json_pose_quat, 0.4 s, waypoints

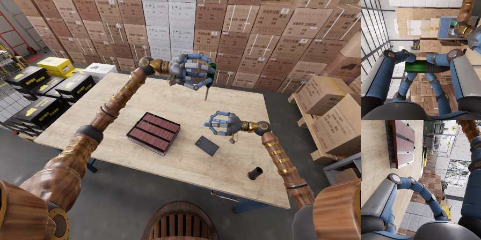R 612 -173 218, 33 92 -20, 68 -9 73, 0, tips 0 -8 162, 134 0 167, 0 8 162, -135 0 167. L 638 -130 527, -18 -98 -1, -70 14 -70, 40, tips 0 31 177, 31 2 177, -1 -28 177, -29 -1 177. Base. Head 0 50. Camera 114 -2 834, 64 0 -77, 0 -100 0
{"right": {"position": [0.612, -0.173, 0.218], "rotation": [0.122, -0.395, -0.665, -0.622], "gripper": 0.000, "thumb": [0.000, -0.008, 0.162], "index": [0.134, 0.000, 0.167], "middle": [0.000, 0.008, 0.162], "ring": [-0.135, 0.000, 0.167]}, "left": {"position": [0.638, -0.130, 0.527], "rotation": [0.330, 0.217, -0.678, 0.620], "gripper": 0.040, "thumb": [0.000, 0.031, 0.177], "index": [0.031, 0.002, 0.177], "middle": [-0.001, -0.028, 0.177], "ring": [-0.029, -0.001, 0.177]}, "base": [0.000, 0.000, 0.000], "head": [0.001, 0.874]}

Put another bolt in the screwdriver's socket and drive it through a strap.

{"right": {"position": [0.617, -0.168, 0.231], "rotation": [0.216, -0.453, -0.575, -0.646], "thumb": [0.000, -0.007, 0.161], "middle": [0.000, 0.007, 0.161], "ring": [-0.134, 0.000, 0.166]}, "left": {"gripper": 0.026, "thumb": [-0.003, 0.011, 0.166], "index": [-0.001, -0.018, 0.157], "middle": [0.018, 0.003, 0.156], "ring": [0.002, 0.017, 0.157]}, "head": [-0.002, 0.875]}
